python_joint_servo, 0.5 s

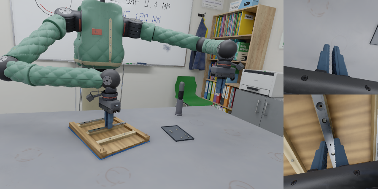R joints 52 29 -72 99 -123 92 133, 714 -32 36, 0 0 -100, -93 -37 0, 15. L joints 67 67 -73 97 80 -86 -155, 759 523 202, -1 0 -100, -7 -100 0, 7. Torso joints 755. Camera 1452 -152 362, -91 33 -23, 33 94 7
right.servo_j([0.905, 0.503, -1.265, 1.735, -2.153, 1.608, 2.322])
right.gripper.move(0.015)
left.servo_j([1.163, 1.175, -1.280, 1.696, 1.398, -1.495, -2.706])
left.gripper.move(0.007)
torso.move(0.755)

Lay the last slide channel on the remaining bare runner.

right.servo_j([0.909, 0.503, -1.263, 1.738, -2.149, 1.614, 2.324])
right.gripper.move(0.033)
left.servo_j([1.163, 1.175, -1.280, 1.697, 1.398, -1.496, -2.705])
left.gripper.move(0.009)
